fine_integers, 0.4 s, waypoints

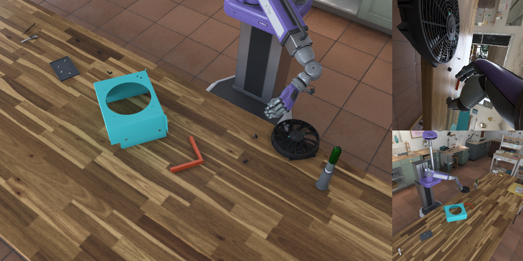R 460 347 72, 35 -69 -63, 90 45 1, 54, tips 15 13 122, 21 82 123, 4 82 123, -13 83 120, -28 84 106. Base. Camera 1576 777 1344, -51 -37 -77, -59 81 0
45991,34742,7199,12238,19672,-5752,5375,1521,1340,12208,2092,8202,12297,410,8228,12281,-1256,8325,11990,-2760,8392,10584,0,0,0

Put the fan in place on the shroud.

42387,34749,6596,7364,18568,-7289,5414,1528,1256,12216,2089,8265,12295,411,8278,12292,-1260,8329,11990,-2754,8399,10625,-1,-2,0
